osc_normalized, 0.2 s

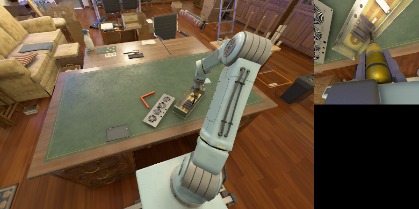R 524 -270 929, 2 0 -100, -8 -100 0, 33. Base. Camera 14 161 1524, 62 -20 -76, -30 -95 0

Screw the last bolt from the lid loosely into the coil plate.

[0.001, 0.003, 0.035, 0.000, 0.000, 0.000, 1.00, 0.000, 0.000, 0.000]
